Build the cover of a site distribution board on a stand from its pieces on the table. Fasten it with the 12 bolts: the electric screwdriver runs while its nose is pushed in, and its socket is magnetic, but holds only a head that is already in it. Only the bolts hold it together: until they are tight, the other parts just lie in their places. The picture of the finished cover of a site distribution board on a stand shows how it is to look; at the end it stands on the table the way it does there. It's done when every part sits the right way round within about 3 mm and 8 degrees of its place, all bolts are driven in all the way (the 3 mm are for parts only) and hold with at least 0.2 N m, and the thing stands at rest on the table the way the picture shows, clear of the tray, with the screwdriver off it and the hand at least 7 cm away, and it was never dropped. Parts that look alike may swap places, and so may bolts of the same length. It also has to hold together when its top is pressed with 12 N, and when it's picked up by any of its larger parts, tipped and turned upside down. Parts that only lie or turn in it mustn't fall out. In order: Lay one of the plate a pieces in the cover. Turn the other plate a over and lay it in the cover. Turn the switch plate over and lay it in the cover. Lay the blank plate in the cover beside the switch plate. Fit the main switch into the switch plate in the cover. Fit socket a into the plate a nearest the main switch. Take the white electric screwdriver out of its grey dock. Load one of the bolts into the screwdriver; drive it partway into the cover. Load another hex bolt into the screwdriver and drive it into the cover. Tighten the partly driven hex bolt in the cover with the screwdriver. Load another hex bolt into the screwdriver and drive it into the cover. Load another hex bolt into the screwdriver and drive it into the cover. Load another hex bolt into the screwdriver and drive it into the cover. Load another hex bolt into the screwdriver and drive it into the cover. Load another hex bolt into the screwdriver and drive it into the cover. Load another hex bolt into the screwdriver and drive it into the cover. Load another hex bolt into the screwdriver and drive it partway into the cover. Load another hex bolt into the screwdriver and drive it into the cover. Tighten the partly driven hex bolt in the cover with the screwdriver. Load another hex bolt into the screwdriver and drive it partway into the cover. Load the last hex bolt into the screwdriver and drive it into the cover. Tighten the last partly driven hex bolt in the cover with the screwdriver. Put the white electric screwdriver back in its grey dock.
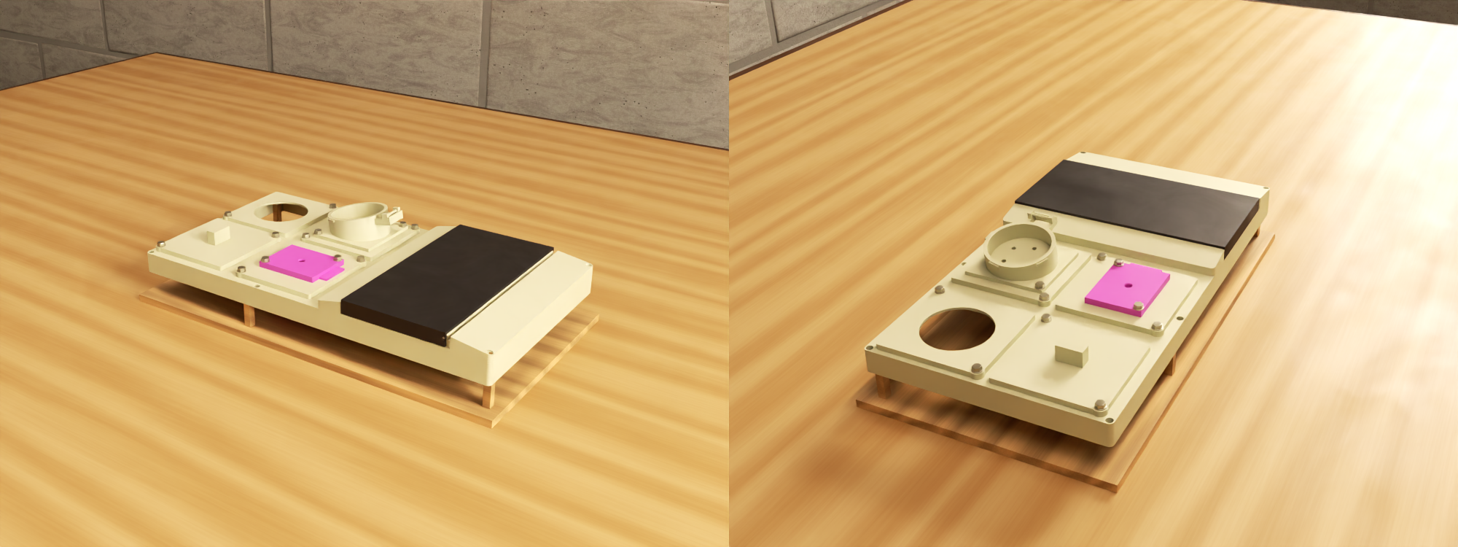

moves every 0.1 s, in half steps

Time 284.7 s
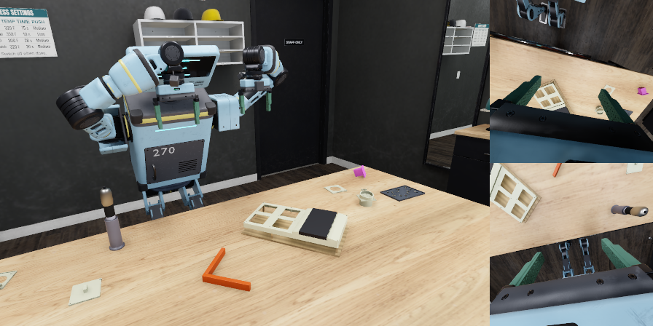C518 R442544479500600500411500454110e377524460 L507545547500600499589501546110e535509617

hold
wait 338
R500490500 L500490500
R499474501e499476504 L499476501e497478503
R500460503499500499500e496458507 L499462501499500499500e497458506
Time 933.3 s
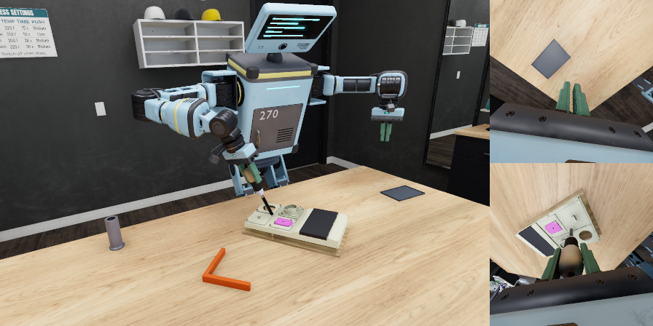C518 R501592469542591507434525571034e412528500 L637579536499600499416500554007e665529608

R472512495503502476500
R473510497503502479500
R479504497502500483500
R486498498
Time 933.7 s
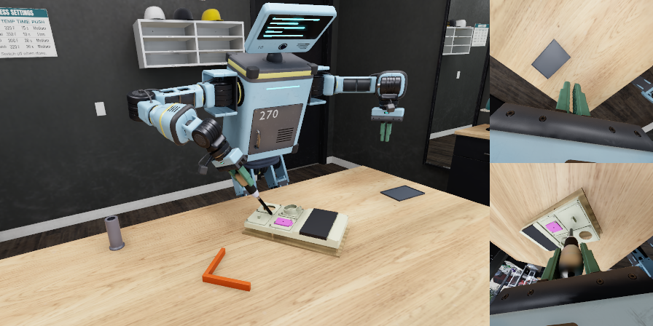C518 R496593468555583508439533572034e405528507 L637579536499600499416500554007e665529608

R489484498
R490468499
R466460496500500503500
R435462491500500508500
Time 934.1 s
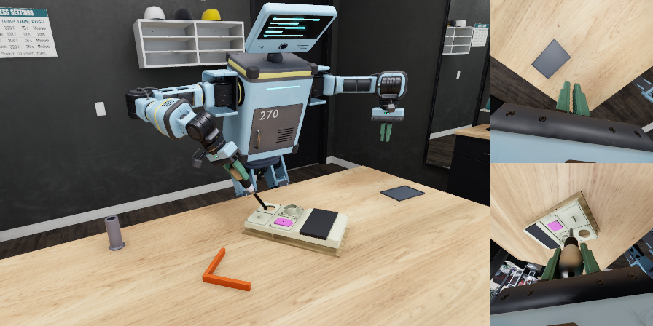C518 R490587468553584508438532572034e403527510 L637580536499600499416500554007e665529608

R410466488499500513500
R402468485498500514500
R400474484496500516500
R403478481498500517500
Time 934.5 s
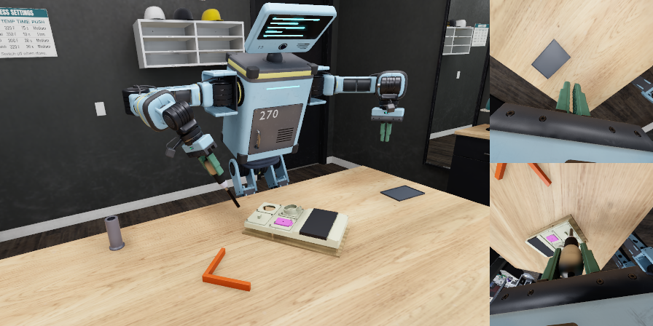C518 R469581464544590506435527571034e397525520 L637580536499600499416500554007e665529608

R403482481499500516500e485504527
R399484482499500516500
R393486485498500517500
R393482485496500516500
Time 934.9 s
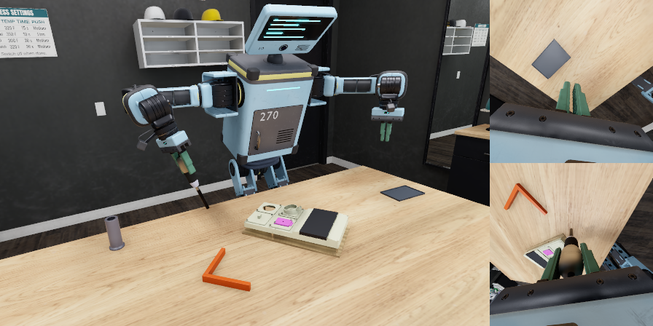C518 R447577461533594505433520571034e394526526 L637579536500600499416500554007e665530608

R396484485498500517500
R399480485498500517500e493504516
R398478484498500517500
R396480480498500517500
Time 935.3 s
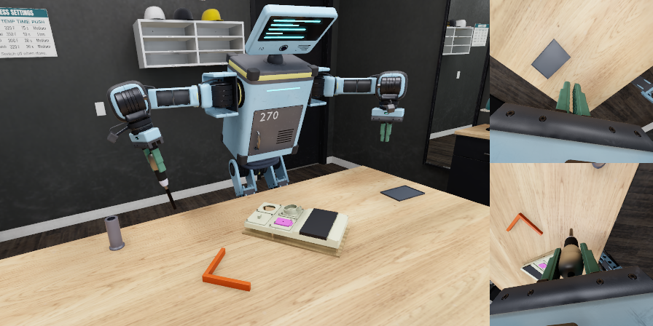C518 R425573457522598503431513571034e392526530 L637580536499600499416500554007e665530608

R395482478498500517500
R396486480498500517500
R396486480498500517500
R393486480496498519500
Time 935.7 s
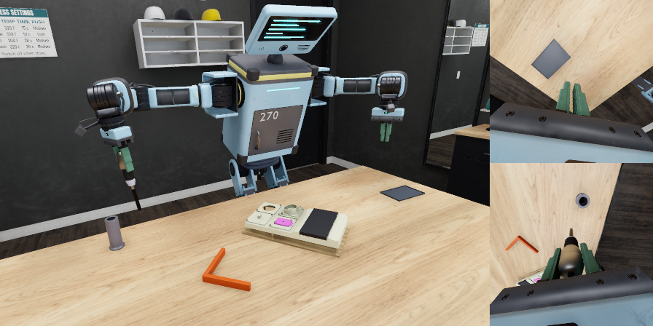C518 R402570453510599502429506571034e393524529 L637580536499600499416500554007e665530608

R402490482498498517500
R412496486498500514500
R442510492498500511500
R473524497e499508501
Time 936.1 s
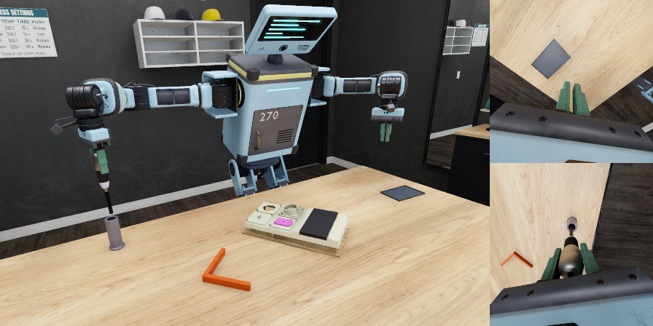C518 R387571451501600500429500570034e393524527 L637580536499600499416500554007e665530608

R493522499
R499508499
hold
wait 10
R501500501
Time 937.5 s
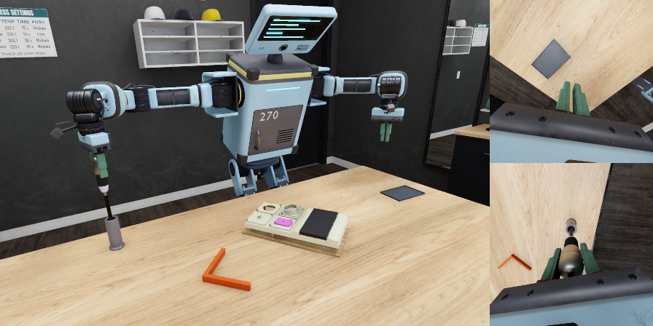C518 R386573451500600500429500570034e393525527 L637580536499600499416500554007e665530608

R501510501
R501522501
R501536501
R503546503
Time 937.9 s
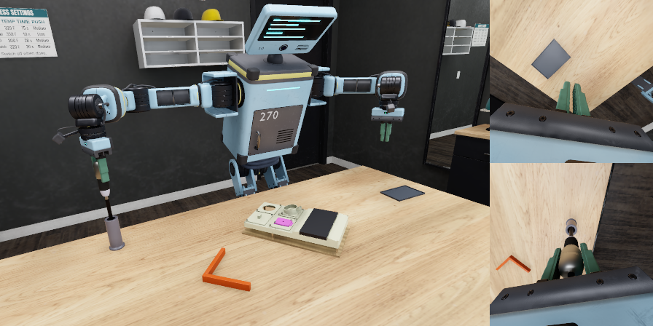C518 R386578451500600500429500570034e393525528 L637580536499600499416500554007e665530608

R503548503
R500548503
R499548501
R500548500
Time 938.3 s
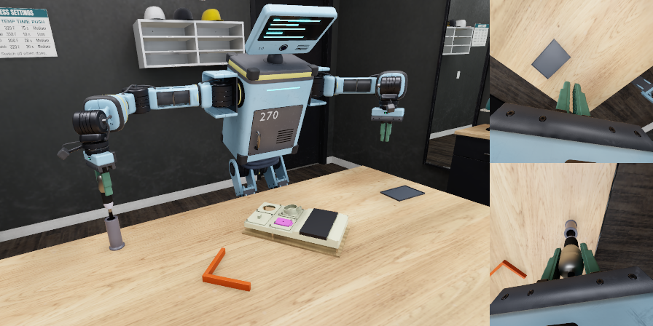C518 R386589451500600500429500570034e393525528 L637580536499600499416500554007e665530608

R501546499
R501540499
R500526500
R500512500
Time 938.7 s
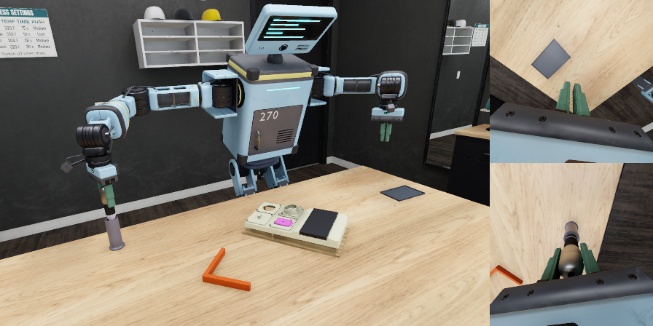C518 R387598451500600500429500570034e394526526 L637580536499600499416500554007e665530608

R499508501
R501506501
hold
hold
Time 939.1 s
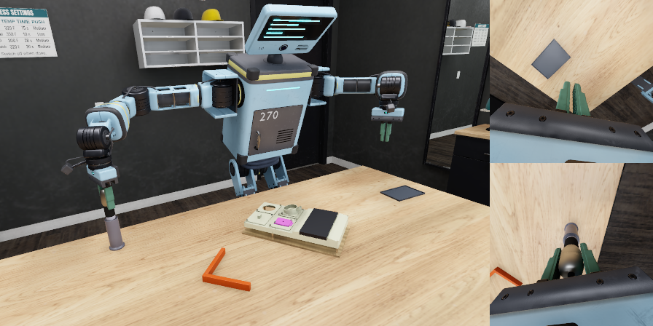C518 R386599451500600500429500570034e394526526 L637580536499600499416500554007e665530608

hold
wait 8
R503502503501500499522
hold
R501500501
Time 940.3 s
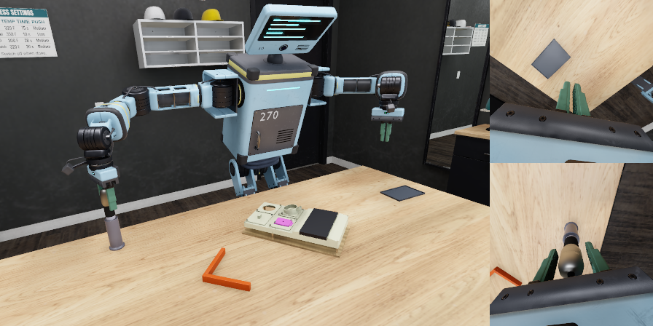C518 R387600451500600500429500570056e394526526 L637580536499600499416500554007e665530608

hold
hold
R500486500
R500468503
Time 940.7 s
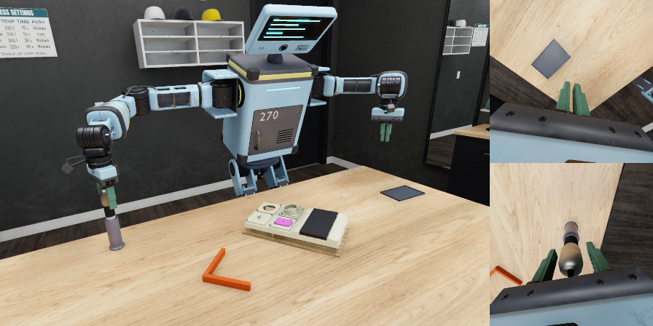C518 R387597451500600500429500570056e394526526 L637580536499600499416500554007e665530608

R499450501
R497436500e495502512
R499432499
R499432499
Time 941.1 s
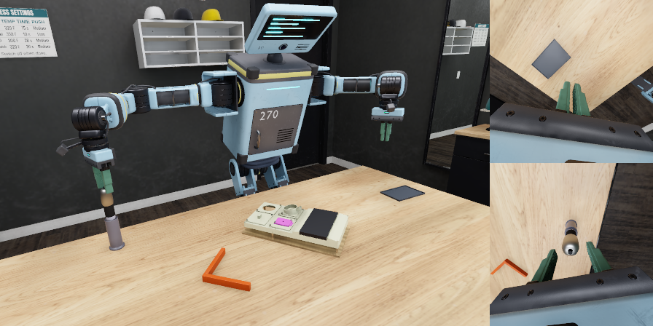C518 R386584451500600500429500570056e393525528 L637579536499600499416500554007e665529608

R500446500
R501454499
R501474499
R500490500
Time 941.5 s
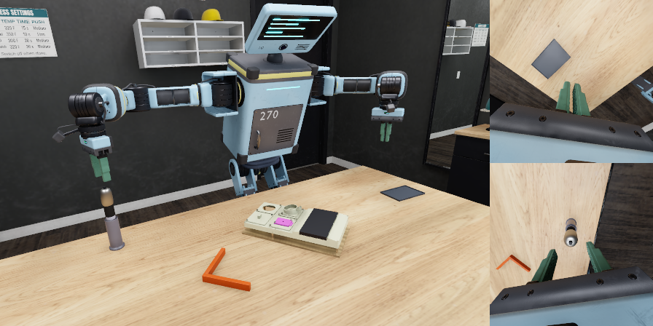C518 R386576451500600500429500570056e393525528 L637580536499600499416500554007e665529608

hold
R500500500
hold
hold
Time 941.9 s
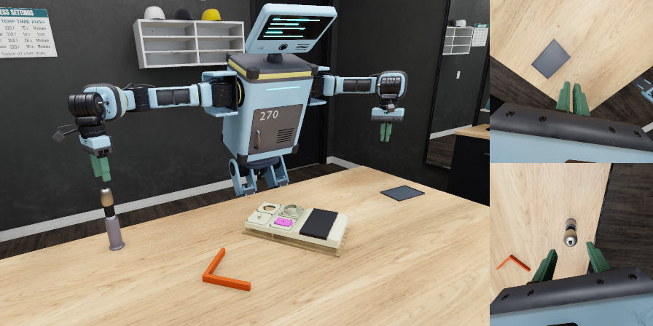C518 R386576451500600500429500570056e393525528 L637580536499600499416500554007e665529608

hold
hold
hold
hold
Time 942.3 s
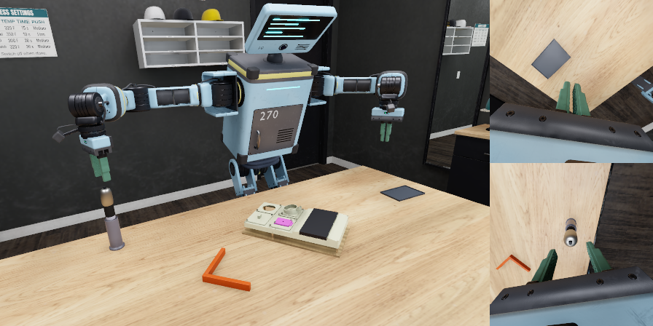C518 R386576451500600500429500570056e393525528 L637580536499600499416500554007e665529608

done
